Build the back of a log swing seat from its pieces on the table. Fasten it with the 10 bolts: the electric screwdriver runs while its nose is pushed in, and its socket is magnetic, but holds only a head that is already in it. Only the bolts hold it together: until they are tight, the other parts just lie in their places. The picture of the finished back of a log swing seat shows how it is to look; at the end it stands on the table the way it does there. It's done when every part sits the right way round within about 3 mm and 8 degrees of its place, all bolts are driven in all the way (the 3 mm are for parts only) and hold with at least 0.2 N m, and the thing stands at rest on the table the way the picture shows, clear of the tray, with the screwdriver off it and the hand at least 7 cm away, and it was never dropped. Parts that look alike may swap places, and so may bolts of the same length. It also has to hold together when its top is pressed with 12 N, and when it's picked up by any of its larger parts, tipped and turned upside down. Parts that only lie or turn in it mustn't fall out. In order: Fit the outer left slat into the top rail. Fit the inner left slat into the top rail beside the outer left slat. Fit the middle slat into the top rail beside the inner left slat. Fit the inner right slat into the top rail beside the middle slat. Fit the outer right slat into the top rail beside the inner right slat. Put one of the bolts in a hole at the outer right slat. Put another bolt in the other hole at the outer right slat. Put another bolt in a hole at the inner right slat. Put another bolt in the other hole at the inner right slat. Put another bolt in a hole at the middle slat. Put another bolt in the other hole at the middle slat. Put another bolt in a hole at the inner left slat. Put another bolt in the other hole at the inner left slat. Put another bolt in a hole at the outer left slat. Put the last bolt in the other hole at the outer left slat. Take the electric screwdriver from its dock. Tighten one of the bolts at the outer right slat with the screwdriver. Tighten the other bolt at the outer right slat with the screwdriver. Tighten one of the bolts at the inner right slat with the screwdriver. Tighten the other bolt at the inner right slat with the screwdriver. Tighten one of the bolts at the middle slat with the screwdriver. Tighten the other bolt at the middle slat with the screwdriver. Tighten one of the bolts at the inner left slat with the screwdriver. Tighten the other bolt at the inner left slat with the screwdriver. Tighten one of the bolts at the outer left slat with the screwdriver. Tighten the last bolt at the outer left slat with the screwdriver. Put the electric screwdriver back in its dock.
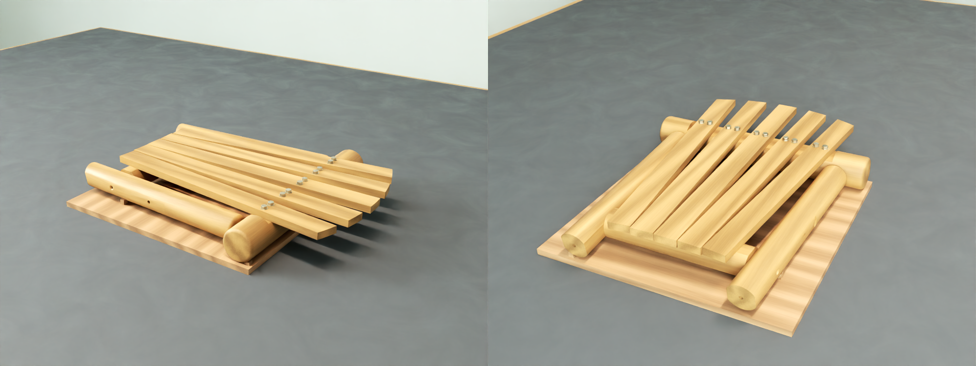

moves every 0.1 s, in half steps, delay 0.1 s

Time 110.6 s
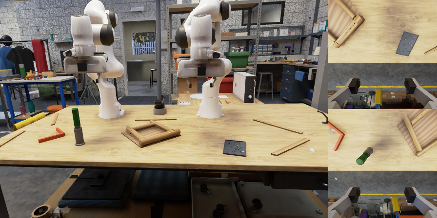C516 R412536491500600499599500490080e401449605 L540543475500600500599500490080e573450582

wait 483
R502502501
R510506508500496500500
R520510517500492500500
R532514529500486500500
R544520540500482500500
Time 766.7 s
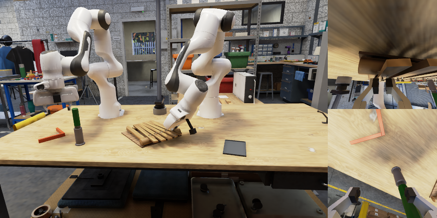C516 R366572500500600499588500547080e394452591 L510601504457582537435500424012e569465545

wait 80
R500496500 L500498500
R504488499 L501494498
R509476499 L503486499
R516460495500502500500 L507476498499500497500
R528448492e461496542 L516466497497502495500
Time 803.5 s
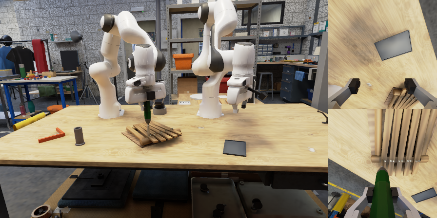C516 R479569485500600499582500557029e435464582 L585572478500600501435500424080e579452572

R500510500
R500512500
hold
hold
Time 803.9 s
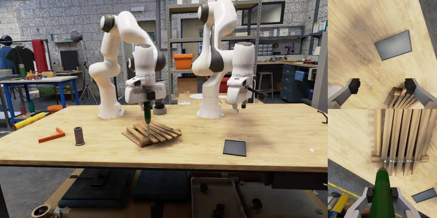C516 R479569485500600500582500557029e435464582 L585572478500600501435500424080e579452572

hold
hold
hold
hold
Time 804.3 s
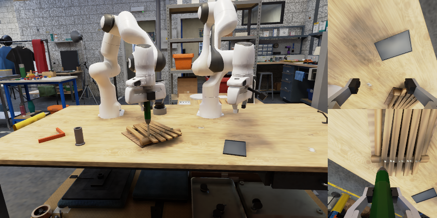C516 R479570485500600500582500557029e435464582 L585572478500600501435500424080e579452572

hold
hold
hold
hold
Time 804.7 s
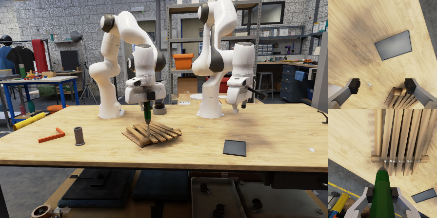C516 R479570485500600499582500557029e435464582 L585572478500600501435500424080e579452572

hold
hold
hold
hold
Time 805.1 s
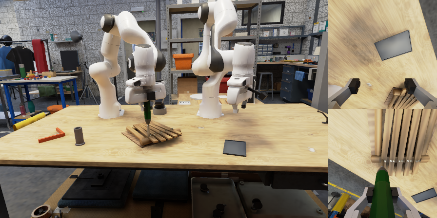C516 R479570485500600499582500557029e435464582 L585572478500600501435500424080e579452572

hold
hold
hold
hold
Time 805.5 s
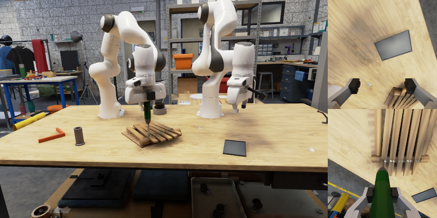C516 R479570485500600499582500557029e435464582 L585572478500600501435500424080e579452572

hold
hold
hold
hold
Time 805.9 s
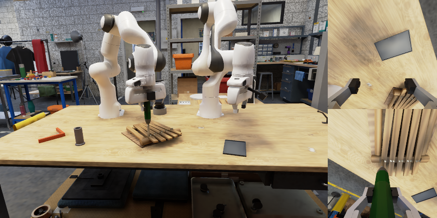C516 R479570485500600499582500557029e435464582 L585572478500600501435500424080e579452572

hold
R499508502
R499502502
R500496500
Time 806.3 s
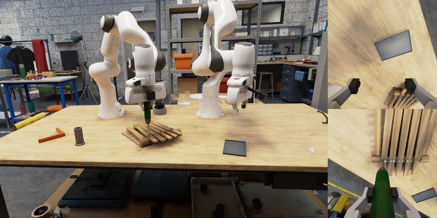C516 R479569485500600499583500556029e435464582 L585572478500600501435500424080e579452572

R500494500
R500494500
hold
R501492498
